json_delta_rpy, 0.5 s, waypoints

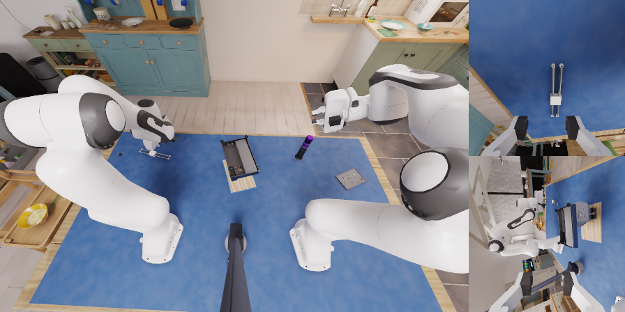R 443 -314 411, 0 94 -35, -1 -35 -94, 34. L 504 454 144, 4 14 -99, -97 25 0, 46. Camera -89 3 901, 55 2 -83, 4 -100 0

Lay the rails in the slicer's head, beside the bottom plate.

{"right": {"position": {"x": 0.0, "y": -0.3, "z": 0.1}, "rotation": {"roll": 0.1, "pitch": -0.1, "yaw": 0.1}}, "left": {"position": {"x": -0.4, "y": 97.8, "z": -72.4}, "rotation": {"roll": -6.3, "pitch": 1.6, "yaw": 1.2}}}
